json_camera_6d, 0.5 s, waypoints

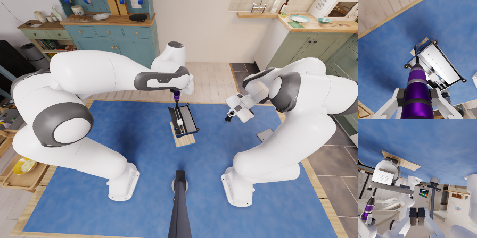R 354 -31 885, -77 60 23, 55 80 -23, 3. L -13 -164 771, 0 53 85, 89 39 -24, 37. Camera 901, 0 -55 -83
{"right": {"position": [0.354, -0.031, 0.885], "rotation": [0.326, 0.049, 0.944, 0.554, 0.799, -0.233], "gripper": 0.003}, "left": {"position": [-0.013, -0.164, 0.771], "rotation": [0.459, -0.751, 0.475, 0.889, 0.388, -0.245], "gripper": 0.037}}

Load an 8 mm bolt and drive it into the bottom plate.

{"right": {"position": [0.258, -0.059, 0.869], "rotation": [0.305, 0.366, 0.879, 0.275, 0.850, -0.450], "gripper": 0.006}, "left": {"position": [-0.013, -0.161, 0.774], "rotation": [0.459, -0.744, 0.485, 0.889, 0.386, -0.248], "gripper": 0.000}}
